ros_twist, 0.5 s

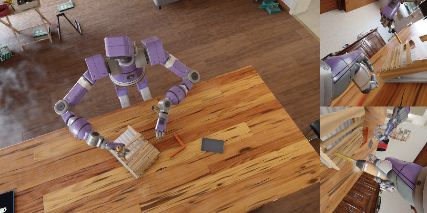R 613 -207 974, 92 15 -37, -18 98 -5, 0, tips 66 96 78, 21 32 75, 5 28 62, -11 27 52. L 499 41 865, 39 -22 -89, -77 45 -45, 2, tips 18 -34 106, 18 -60 108, 7 -43 74, -10 -40 66. Base. Camera 1224 -98 2397, -52 12 -84, 34 94 -7

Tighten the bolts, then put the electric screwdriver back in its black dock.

right_twist: {linear: {x: 0.005, y: -0.008, z: -0.015}, angular: {x: 0.00, y: 0.00, z: 0.00}}
right_gripper: {position: 0.000}
right_thumb: {thumb_x: 0.000, thumb_y: 0.000, thumb_z: 0.000}
right_index: {index_x: 0.000, index_y: 0.000, index_z: 0.000}
right_middle: {middle_x: 0.000, middle_y: 0.000, middle_z: 0.000}
right_ring: {ring_x: 0.000, ring_y: 0.000, ring_z: 0.000}
left_twist: {linear: {x: 0.000, y: 0.000, z: 0.000}, angular: {x: 0.00, y: 0.00, z: 0.00}}
left_gripper: {position: 0.002}
left_thumb: {thumb_x: 0.000, thumb_y: 0.000, thumb_z: 0.000}
left_index: {index_x: 0.000, index_y: 0.000, index_z: 0.000}
left_middle: {middle_x: 0.000, middle_y: 0.000, middle_z: 0.000}
left_ring: {ring_x: 0.000, ring_y: 0.000, ring_z: 0.000}
cmd_vel: {linear: {x: 0.000, y: 0.000}, angular: {z: 0.000}}
